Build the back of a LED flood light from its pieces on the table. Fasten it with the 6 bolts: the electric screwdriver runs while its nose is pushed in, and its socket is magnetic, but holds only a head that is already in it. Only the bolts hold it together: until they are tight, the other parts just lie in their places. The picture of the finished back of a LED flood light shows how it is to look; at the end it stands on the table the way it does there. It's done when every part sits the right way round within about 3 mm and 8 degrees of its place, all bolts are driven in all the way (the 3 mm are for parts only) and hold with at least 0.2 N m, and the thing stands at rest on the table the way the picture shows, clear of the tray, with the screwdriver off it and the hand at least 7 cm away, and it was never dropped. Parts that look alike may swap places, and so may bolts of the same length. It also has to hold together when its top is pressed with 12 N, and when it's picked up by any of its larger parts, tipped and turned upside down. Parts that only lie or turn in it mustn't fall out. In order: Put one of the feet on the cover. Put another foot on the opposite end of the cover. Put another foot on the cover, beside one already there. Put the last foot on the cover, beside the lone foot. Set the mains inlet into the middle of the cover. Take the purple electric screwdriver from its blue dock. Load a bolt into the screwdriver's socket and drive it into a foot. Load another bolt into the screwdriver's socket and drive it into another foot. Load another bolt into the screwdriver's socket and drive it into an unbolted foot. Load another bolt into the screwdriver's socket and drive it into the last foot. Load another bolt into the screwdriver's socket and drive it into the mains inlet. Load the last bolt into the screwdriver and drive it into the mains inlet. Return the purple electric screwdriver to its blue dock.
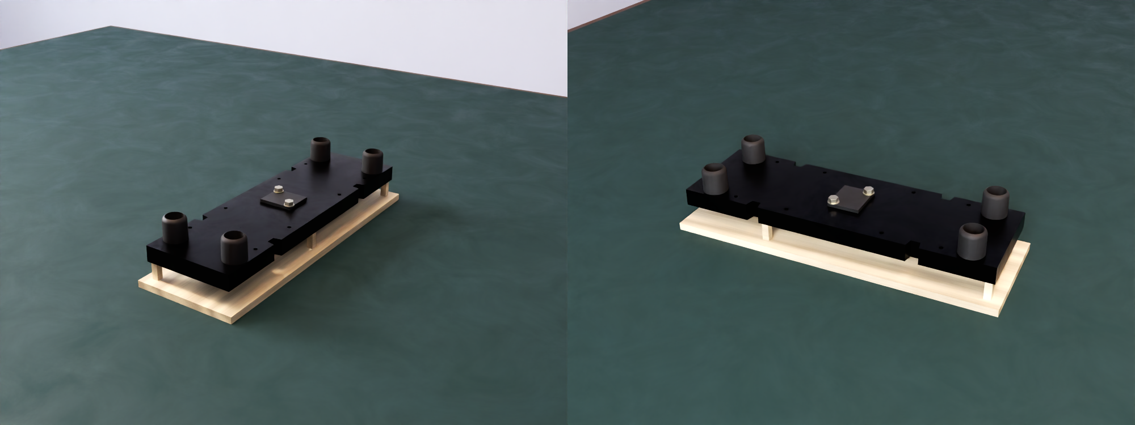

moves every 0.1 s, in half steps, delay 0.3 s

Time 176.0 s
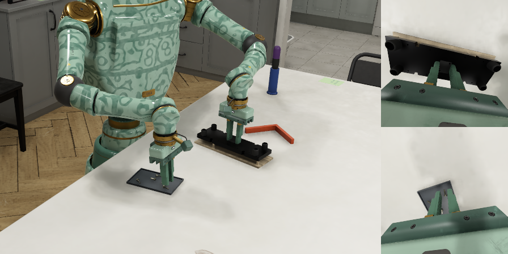C525 R490706596509600496454500411015e418644619 L544702666500600500421500561025e564639735

hold
L497496501
L497486503
L501464504
L502440505500502500505
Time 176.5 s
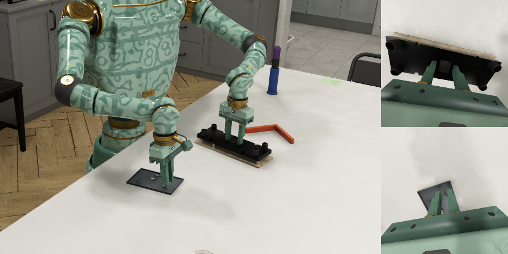C525 R490706596509600496454500411015e418644619 L544702666500600500421500561040e563639735

L502420507
L502408511500504500504
L505404516500506500500
L508402520502506501500
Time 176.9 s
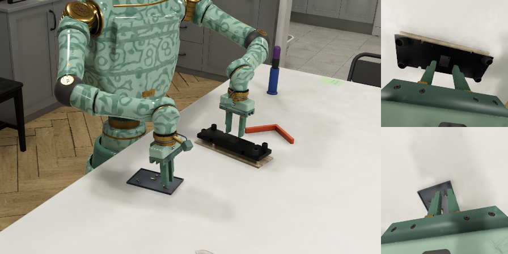C525 R491706596509600496454500411015e418644619 L544694667500600500422500562045e565635736

L511404523502506501500
L511408529502506501504
L515414543
L519420555500504500500
